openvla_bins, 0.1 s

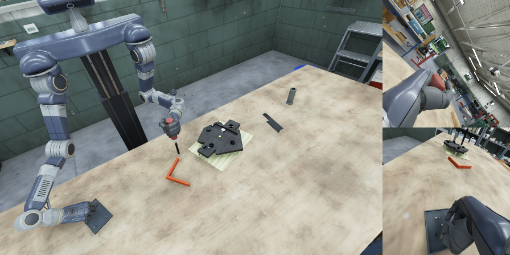R -474 388 861, 4 50 87, 94 -32 14, 1, tips 18 35 106, 19 59 108, 6 43 74, -10 40 66, -22 39 59. L -134 13 755, -71 45 -54, -70 -35 62, 0, tips 36 -63 102, 20 -35 72, 6 -34 71, -9 -31 65, -22 -30 63. Base. Camera 829, -12 -72 -68

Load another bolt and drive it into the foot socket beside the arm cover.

130 131 131 129 130 130 2 128 128 128 128 128 128 128 128 128 128 128 128 128 128 128 128 128 128 128 128 128 1 128 128 128 128 128 128 128 128 128 128 128 128 128 128 128 128 128 128
